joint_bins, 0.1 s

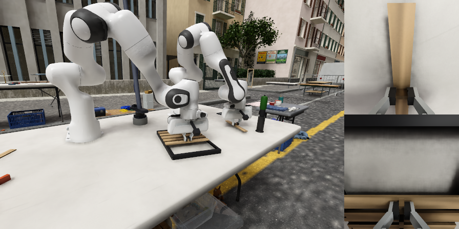R joints -2 42 42 122 -51 35 -81, 461 17 38, 0 0 -100, -36 -93 0, 7. L joints -133 -34 130 146 70 27 -93, 448 471 29, 0 0 -100, -46 -89 0, 17. Camera 1007 -524 355, -76 61 -25, 62 78 2

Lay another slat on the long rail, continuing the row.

128 128 128 128 128 128 128 0 127 127 130 128 131 127 126 0
